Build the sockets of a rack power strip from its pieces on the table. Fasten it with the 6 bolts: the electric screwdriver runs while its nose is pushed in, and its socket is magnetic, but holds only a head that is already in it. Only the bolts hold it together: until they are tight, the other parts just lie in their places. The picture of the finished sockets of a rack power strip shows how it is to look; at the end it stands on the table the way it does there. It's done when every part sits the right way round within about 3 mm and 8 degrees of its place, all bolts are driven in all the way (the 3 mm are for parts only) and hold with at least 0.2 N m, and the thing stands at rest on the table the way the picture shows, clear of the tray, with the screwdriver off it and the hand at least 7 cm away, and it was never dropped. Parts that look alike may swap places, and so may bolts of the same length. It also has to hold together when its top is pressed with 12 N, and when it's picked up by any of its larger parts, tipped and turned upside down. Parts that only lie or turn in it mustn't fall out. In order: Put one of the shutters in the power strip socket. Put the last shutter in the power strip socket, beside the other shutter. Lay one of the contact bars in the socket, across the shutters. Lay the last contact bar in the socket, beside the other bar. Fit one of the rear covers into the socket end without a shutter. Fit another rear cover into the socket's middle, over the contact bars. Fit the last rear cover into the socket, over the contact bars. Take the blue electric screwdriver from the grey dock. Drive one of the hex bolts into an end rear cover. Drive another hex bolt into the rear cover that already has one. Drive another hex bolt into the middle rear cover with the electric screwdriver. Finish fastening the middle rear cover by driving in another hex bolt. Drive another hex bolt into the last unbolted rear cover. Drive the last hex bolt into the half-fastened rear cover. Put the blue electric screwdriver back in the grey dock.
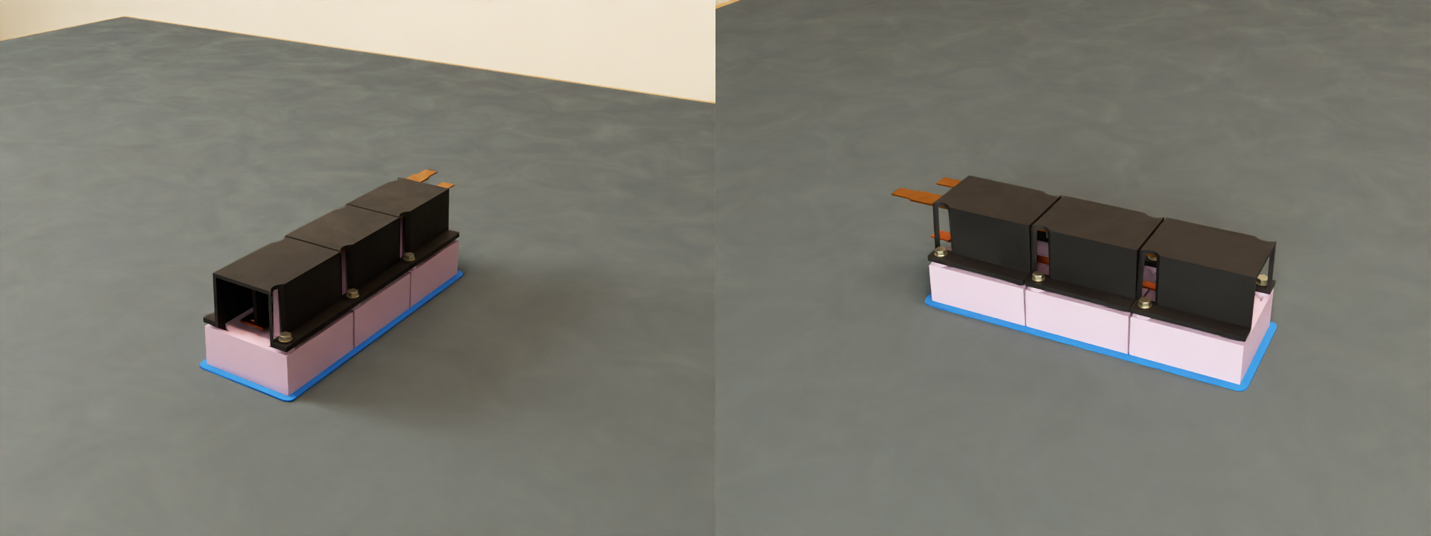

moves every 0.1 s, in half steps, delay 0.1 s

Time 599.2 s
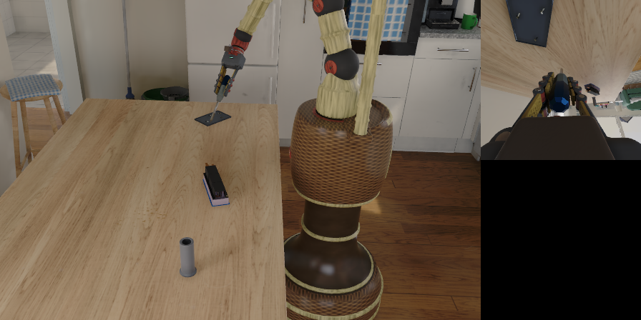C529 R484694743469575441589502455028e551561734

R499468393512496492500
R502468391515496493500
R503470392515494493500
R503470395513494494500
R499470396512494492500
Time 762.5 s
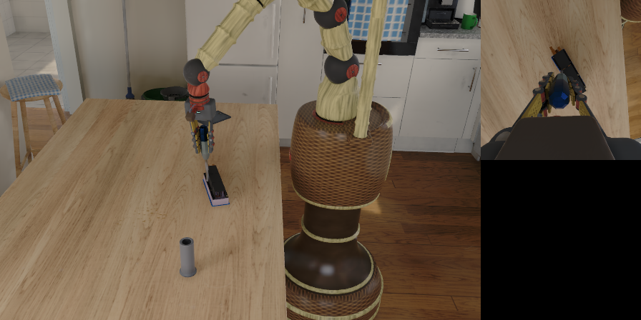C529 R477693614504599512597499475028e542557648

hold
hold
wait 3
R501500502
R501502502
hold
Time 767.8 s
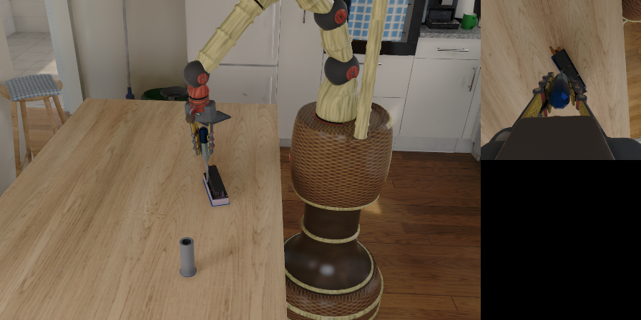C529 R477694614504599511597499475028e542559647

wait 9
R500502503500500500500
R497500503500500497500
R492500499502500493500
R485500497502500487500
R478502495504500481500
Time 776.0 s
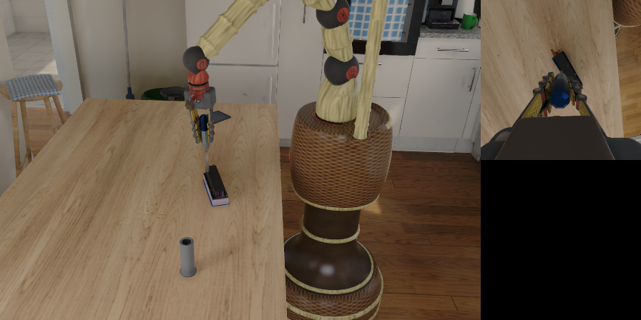C529 R477683616504599512597498477028e547554651

R503482550498480501500
R503478568500474500500
R497478584500470500500
R493482595501466502500
R490488597501464502500
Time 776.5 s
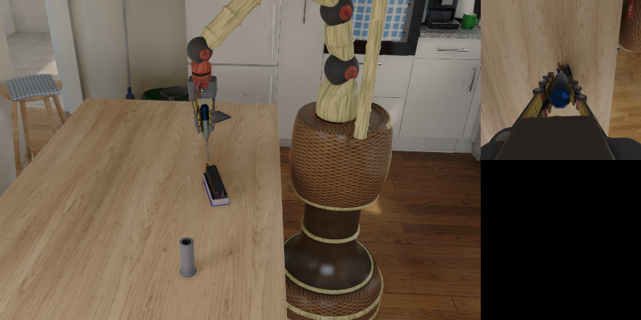C529 R476679635501599511600499502028e552549661

R492490596501462502500
R496492598501462502500
R499492601501464502500
R499494601500464500500
R497496599500464500500
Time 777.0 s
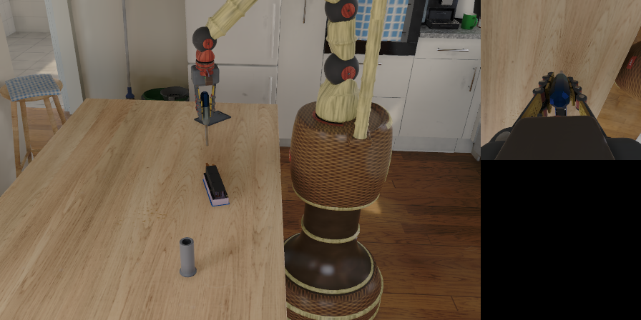C529 R474679661496599509593500536028e556545672

R495498599501464502500
R493498600503462500500
R491500601503462500500
R493502600501464502500
R496504600500464500500
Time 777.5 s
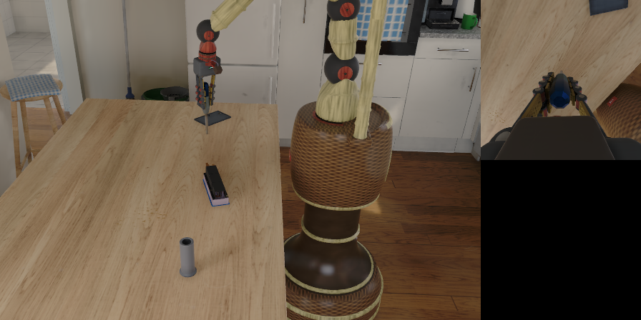C529 R471680687493600507576501565028e557545681

R497504599500464500500
R496508600500464500500
R493508600501464502500
R493508600501464502500
R492506599501464502500
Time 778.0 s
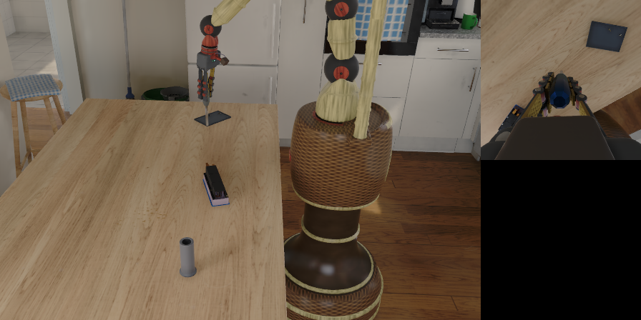C529 R469683714491600503550502587028e555546692

R492506599501464502500
R493506597500464500500
R495512596502464499500
R495516596503464500500
R496516595501464502500
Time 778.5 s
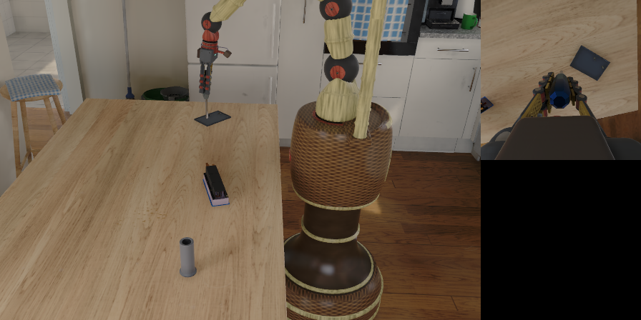C529 R466687740491600499519502598028e549551704

R496514595501464502500
R496516595500464500500
R494522592502466499500
R493524582503470500500
R495520565501476502500
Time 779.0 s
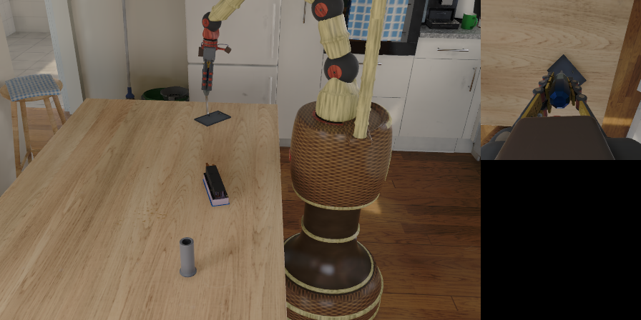C529 R464694766492600495485503599028e542560719

R498512541501482502500
R501504523501490502500
R502498509503496500500
R501494502
R500494497
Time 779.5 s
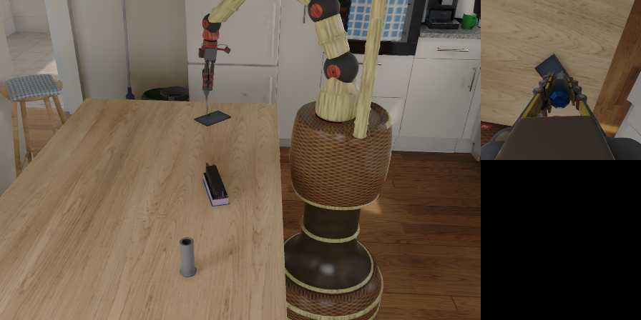C529 R463696771492600496478503598028e540563724

hold
hold
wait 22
R504496499
R507498499
R508500501
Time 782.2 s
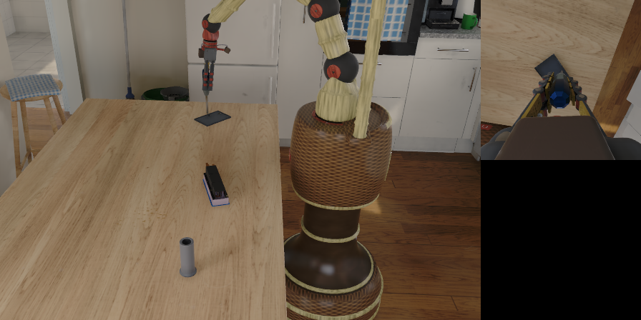C529 R464697771492600496478503598028e540563724

R510500502
R508502501
R507502499
R503502497
R503502497
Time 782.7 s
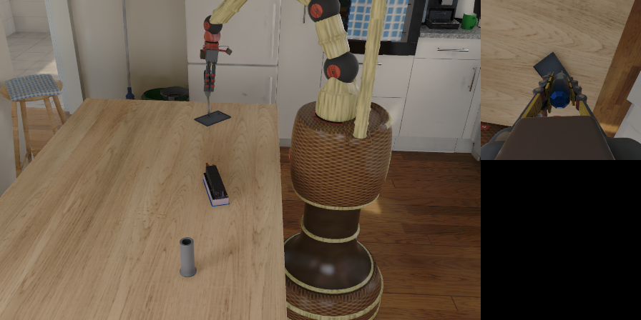C529 R465698772492600496478503598028e540564724

R503502497
R503500497
R503494497
R502494499
hold
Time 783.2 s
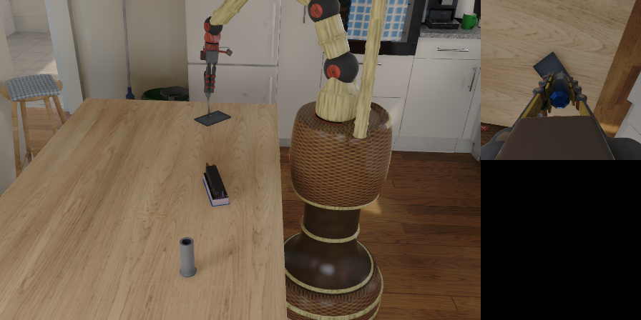C529 R465699771492600496478503598028e540564725

hold
hold
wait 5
R500496497
R502496496500504500500
R503496495498514501500
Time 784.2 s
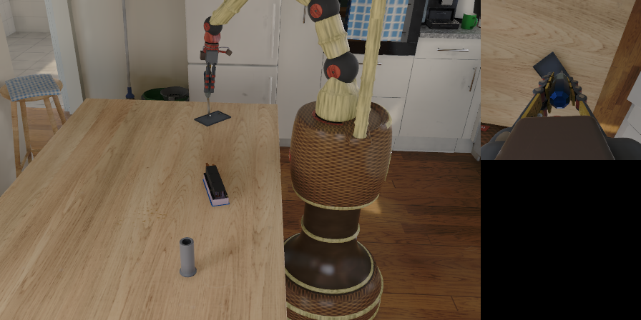C529 R465699772492600496478503598028e540564724

R505498488498534501500
R506498482500556500500
R508496475500572500500
R508496472500582500500
R508498469500586500500
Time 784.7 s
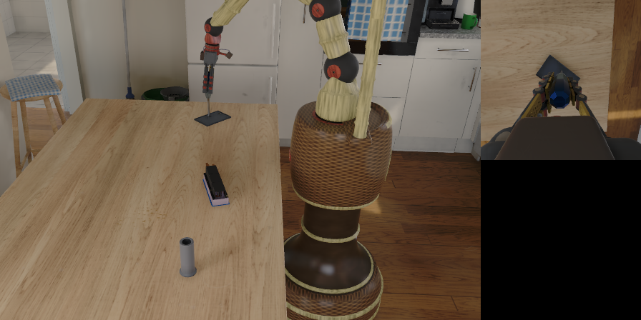C529 R466699768491600500524503597028e541561720

R508498469500588500500
R508498469497588500500
R505498469497588500500
R504498471500586500500
R504496471500586500500
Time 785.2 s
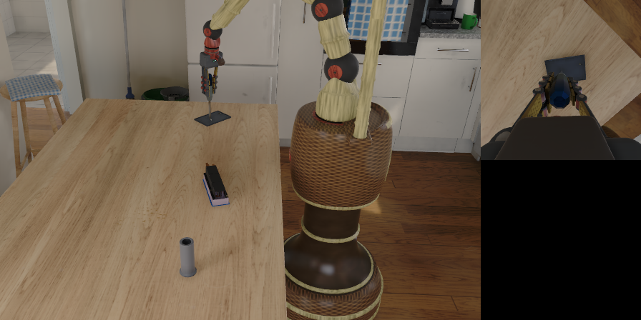C529 R469699761493600507587502550028e541560714

R507496471498588501500
R507496471498584501500
R508496472498570501500
R508496475500552500500
R506496479500528500500
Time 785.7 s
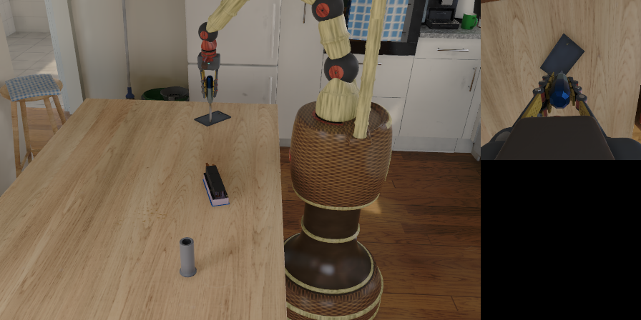C529 R471699753499600510598503481028e540559711

R503494485500512500500
R502492490
R503490495
R503488500496500501500
R505488509491504502500
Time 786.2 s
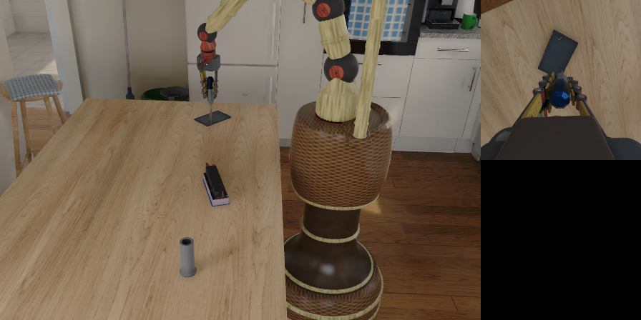C529 R471699750500600509596503472028e540559710

R511490525482510507500
R518494540472516510500
R524498550463520515500
R528504555459520519500
R532510554457518521500
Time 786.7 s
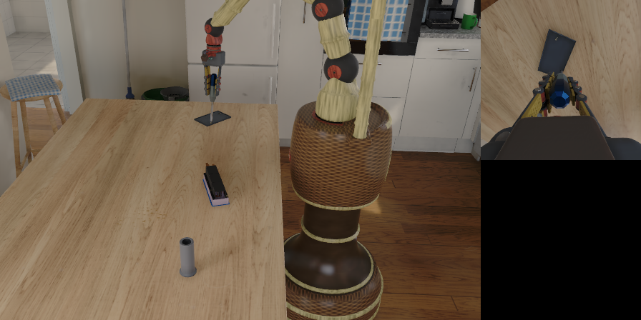C529 R475698759491599486591502459028e544561724

R534516553457514521500
R531524549458510522500
R527532548460504524500
R525536545460502524500
R523536543460502524500
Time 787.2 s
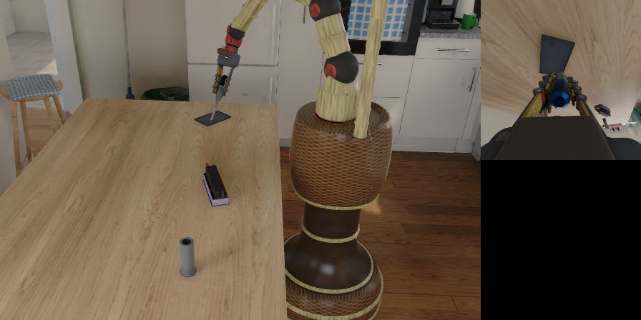C529 R482706772471582451587502451028e548577749

R521538540460500524500
R520542536461500525500
R517546530461502525500
R514544522463502521500
R510534515473500515500
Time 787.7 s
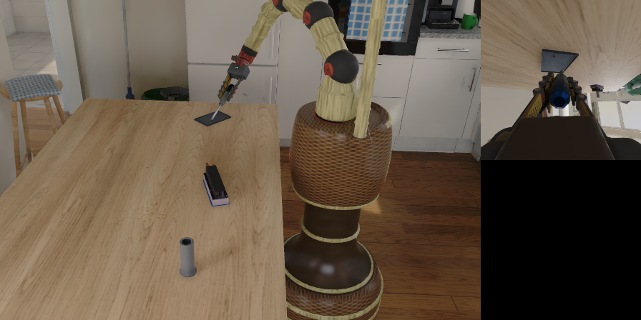C529 R487718782456551426586502450028e551608771

R506520508485500510500
R506506500494502505500
hold
hold
hold
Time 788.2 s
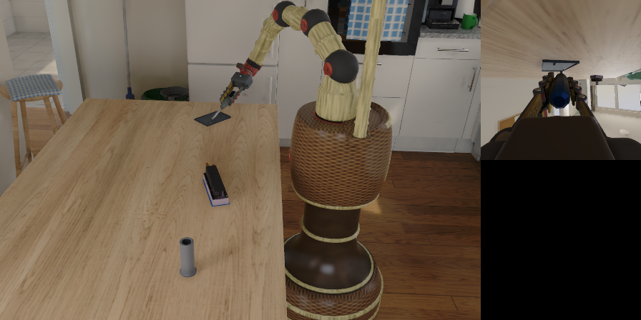C529 R488722783453540422586502449028e552616775

hold
hold
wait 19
R500496497
R500496494
R501498489
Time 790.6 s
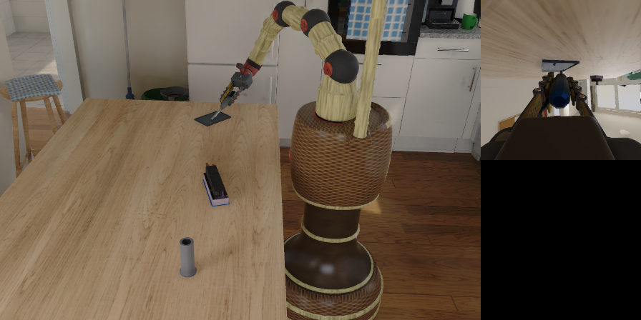C529 R487722783453540421586502449028e551616775

R503498485
R500500482
R499500483
R497500484
R494498484
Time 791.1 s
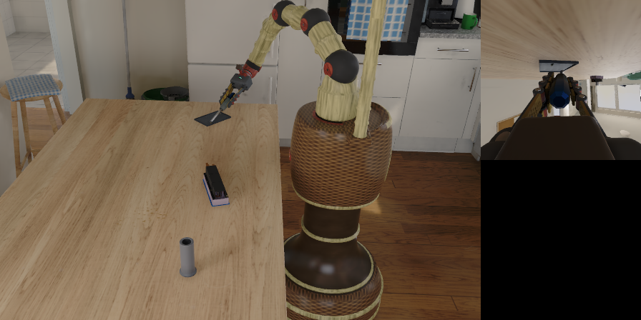C529 R487723780453540421586501449028e550615774

R494496484
R494496484
R496496485
R495498488
R498498491
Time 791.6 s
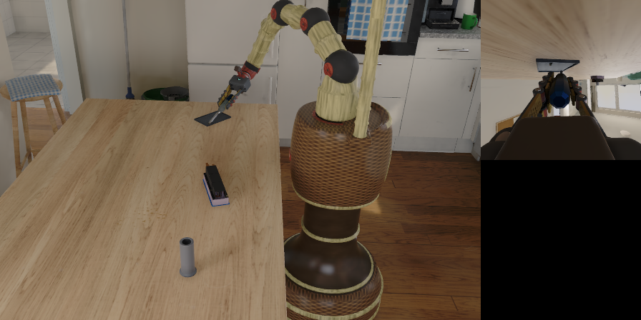C529 R485724776453540421586502449028e549614772

R498498494
hold
R498496494
hold
hold
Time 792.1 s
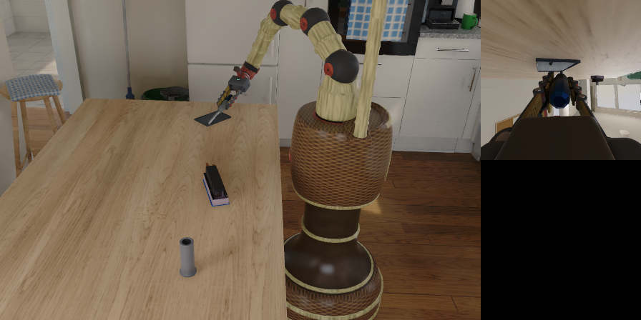C529 R484724776453540421586501450028e548614772

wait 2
R499498493
hold
R501498492
hold
R499498490
hold
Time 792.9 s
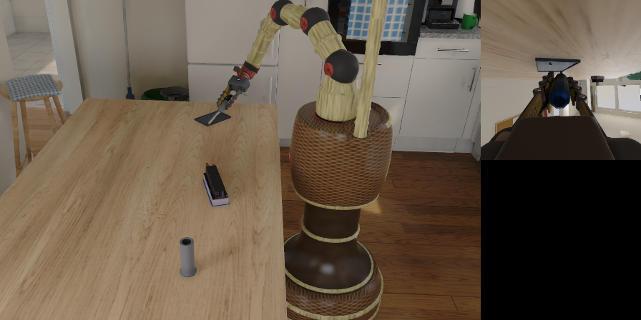C529 R484724775453540421586502449028e548613772

R498500488
R498500488
R497498490
R497498490
R498498488
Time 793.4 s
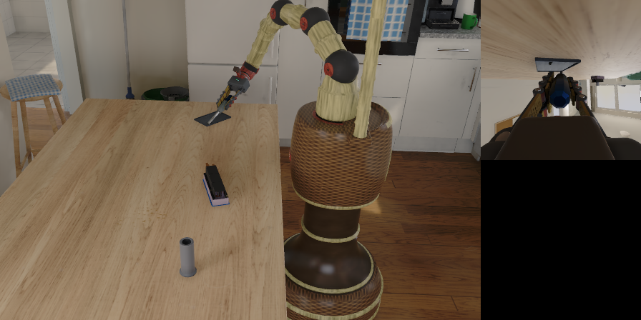C529 R484724775453540421586502449028e548613771

hold
hold
R500498494
R499498496
R500496497
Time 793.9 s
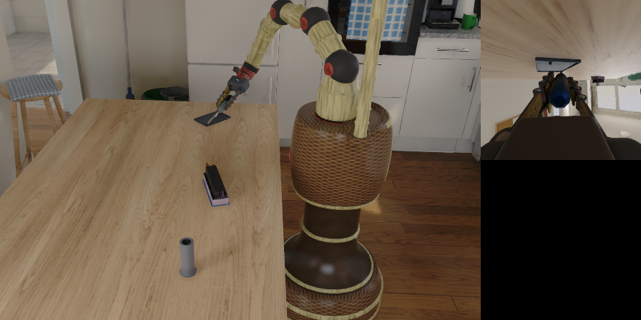C529 R484724774453540422586502449028e548613771

R503496500
R505494506
R508494512
R510492521
R512492527
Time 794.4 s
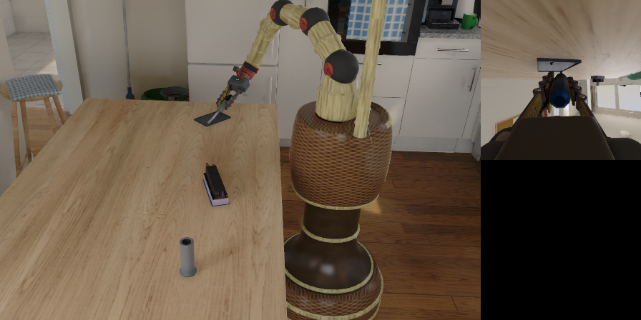C529 R484724776453540421586501449028e549614773

R510492528
R509492526
R507492520
R506492513
hold
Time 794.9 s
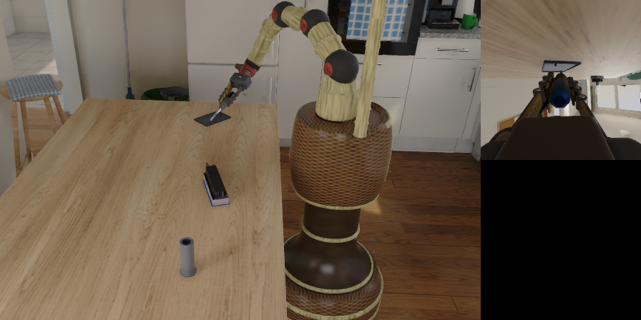C529 R486723783453540421586501449028e551617775

hold
hold
hold
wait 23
R502494499
R500488497503500497500
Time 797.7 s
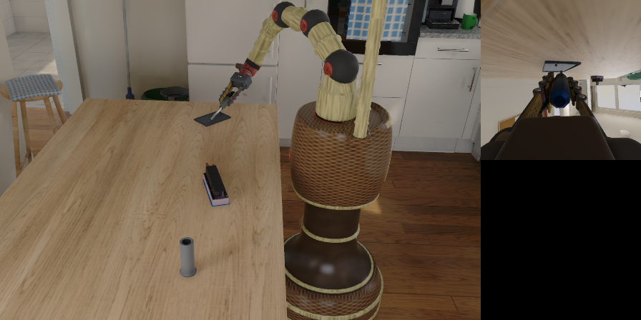C529 R487723784453540421586501449028e551617775

R500478494509500495500
R497462487518498490500
R494448481525498487500
R490436469530494485500
R485432455530486485500
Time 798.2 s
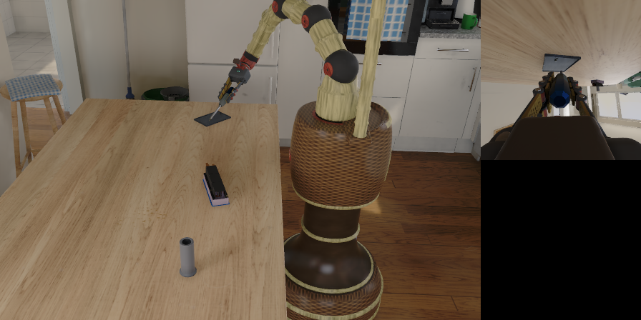C529 R485715781457555428586502450028e550597766

R480432439527478488500
R476438426521472490500
R476444413519468492500
R478450403519466494500
R483452399519464497500
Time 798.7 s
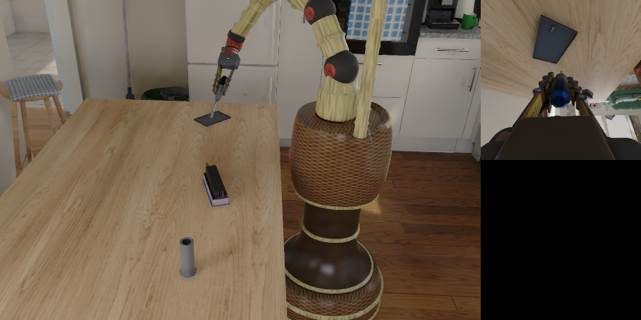C529 R479700763479574436596503471028e543576744

R484456398517464499500
R484462398517466499500
R486466397517466499500
R488466395517466501500
R488464395517468501500
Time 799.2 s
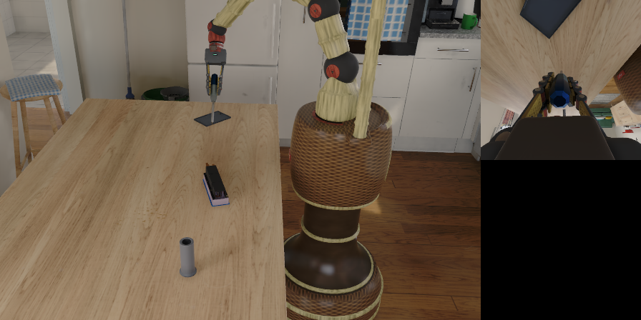C529 R475691736499585447600503504028e540563722

R493466393517468504500
R498466389517468504500
R501468389515468506500
R499470391515468506500
R503476392515468508500
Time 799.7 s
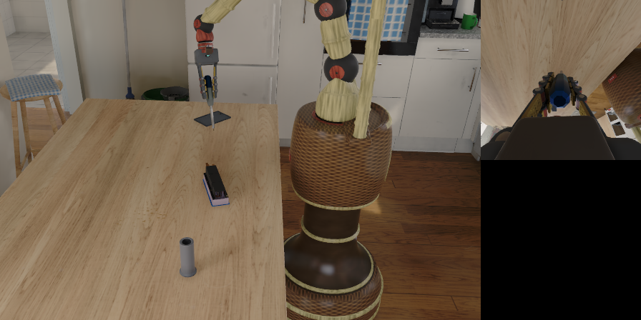C529 R473683708510592463594504534028e544554701

R508478391515468508500
R513480392513468510500
R515482393512468511500
R517484394512468511500
R517486394512466511500
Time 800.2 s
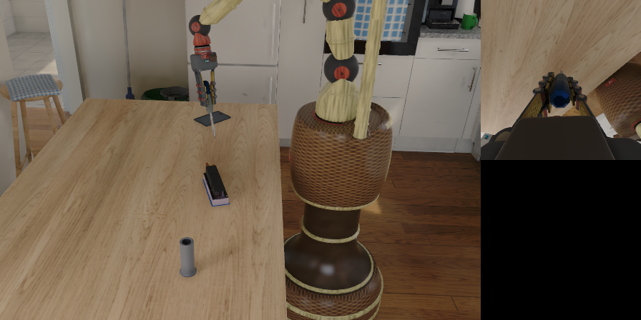C529 R475679676510598482577504563028e553548684

R520492394512466514500
R523496394510466515500
R527500393509466514500
R529500392507466515500
R533504391507466518500
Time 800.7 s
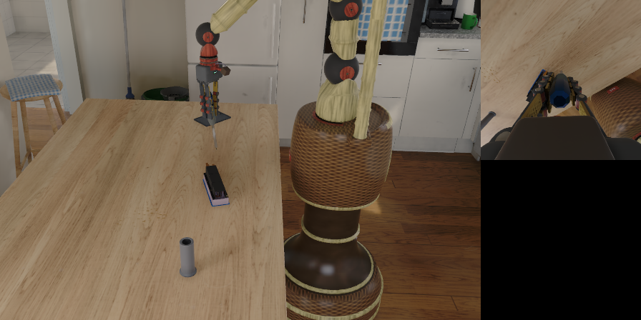C529 R480679650501600494555504583028e561545671

R535504392507466518500
R532508402506468516500
R526510416502472514500
R519508442501478510500
R516504466500486506500
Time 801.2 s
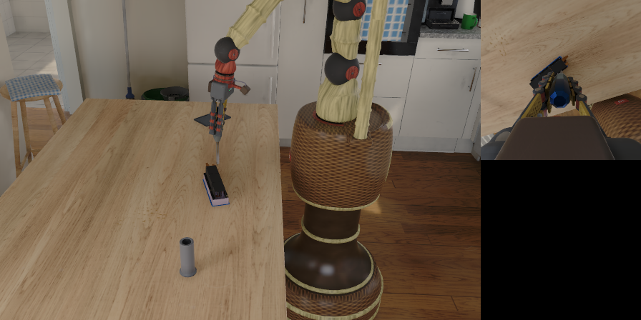C529 R487682624487599499529504596028e566545662

R508498485500494503500
R503496497498498501500
hold
hold
hold
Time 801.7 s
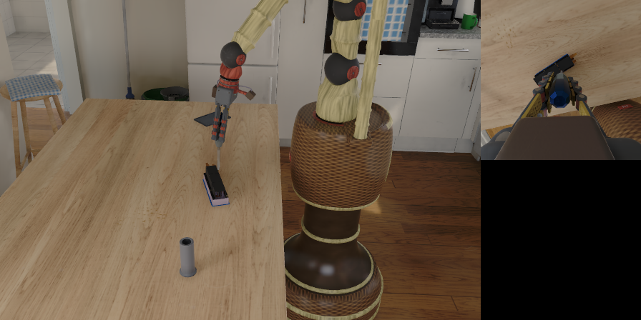C529 R488683620485599499524505597028e567545662

hold
hold
hold
hold
hold
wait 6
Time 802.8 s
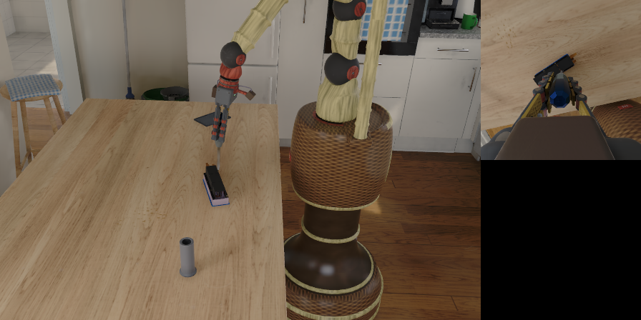C529 R488683620485599499524505597028e567545662

hold
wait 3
R505496503
R509498508
R511504509
R511510509
